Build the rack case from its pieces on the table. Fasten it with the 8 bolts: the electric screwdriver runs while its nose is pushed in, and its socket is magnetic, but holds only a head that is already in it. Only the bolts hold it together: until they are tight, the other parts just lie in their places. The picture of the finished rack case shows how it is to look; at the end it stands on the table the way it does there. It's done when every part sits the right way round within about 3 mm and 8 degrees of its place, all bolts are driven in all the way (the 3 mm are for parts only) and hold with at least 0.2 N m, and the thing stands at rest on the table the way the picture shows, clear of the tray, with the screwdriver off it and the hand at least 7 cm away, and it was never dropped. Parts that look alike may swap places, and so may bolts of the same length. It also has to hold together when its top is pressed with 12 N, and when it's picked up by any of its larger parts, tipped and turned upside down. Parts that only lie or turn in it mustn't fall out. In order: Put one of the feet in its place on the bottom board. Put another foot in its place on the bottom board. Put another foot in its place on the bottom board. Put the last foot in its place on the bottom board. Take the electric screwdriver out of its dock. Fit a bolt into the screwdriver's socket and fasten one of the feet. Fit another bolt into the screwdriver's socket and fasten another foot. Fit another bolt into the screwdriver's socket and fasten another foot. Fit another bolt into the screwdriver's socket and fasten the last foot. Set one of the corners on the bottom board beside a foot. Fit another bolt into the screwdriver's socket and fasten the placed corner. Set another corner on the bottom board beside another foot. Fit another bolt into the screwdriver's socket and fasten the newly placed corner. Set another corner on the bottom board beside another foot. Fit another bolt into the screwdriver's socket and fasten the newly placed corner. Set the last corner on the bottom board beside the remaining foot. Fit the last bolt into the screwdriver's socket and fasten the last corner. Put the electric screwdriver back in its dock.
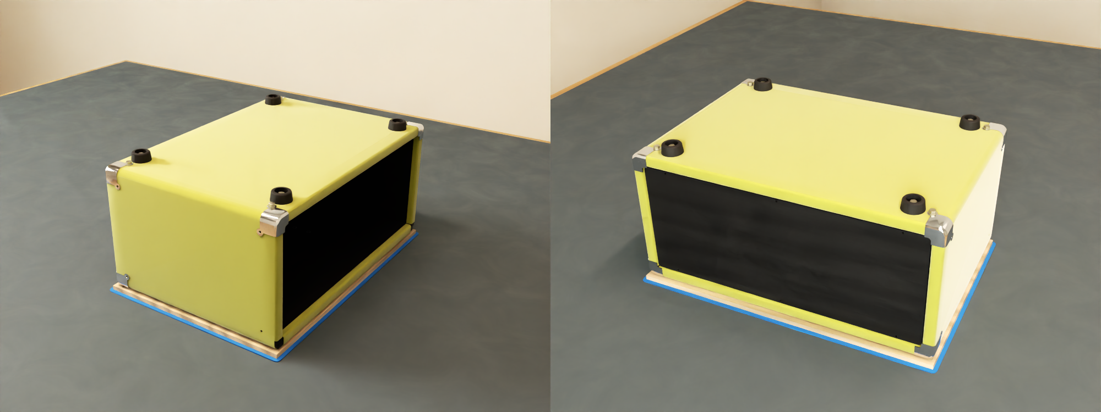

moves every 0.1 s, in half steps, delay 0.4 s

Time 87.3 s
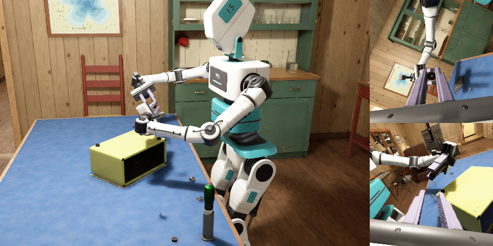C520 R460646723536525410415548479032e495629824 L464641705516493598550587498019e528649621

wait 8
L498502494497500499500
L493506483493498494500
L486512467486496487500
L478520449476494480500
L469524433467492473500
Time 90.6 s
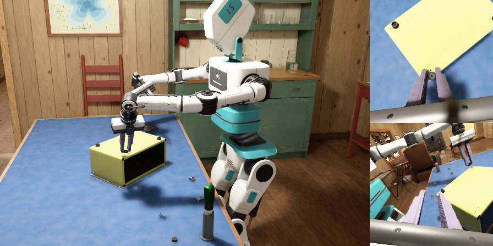C520 R460646724536525410415548479032e495630824 L435675628482592535591502541019e521611609

hold
hold
hold
hold
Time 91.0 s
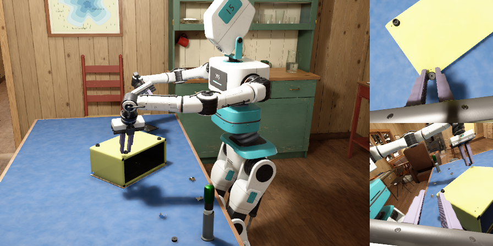C520 R460646724536525410415548479032e495630824 L435676628482592535591502542019e522611609

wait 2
L500500500500500500507
L499502503
L496504506
L495506509
L494508511
L492510512
L494512511
L495510509
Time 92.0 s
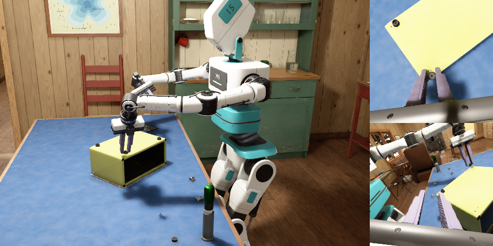C520 R460646723536525410415548479032e495630824 L434676629482592535591502542020e521612610

L497508503
L500506500
L500504500
L499502498
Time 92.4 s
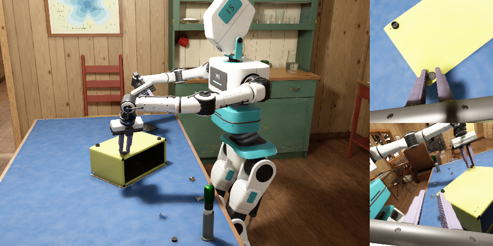C520 R460646724536525410415548479032e495630824 L433679632482592535591502542020e520613612

L500502500500500500515
L500500500500500500511
hold
hold
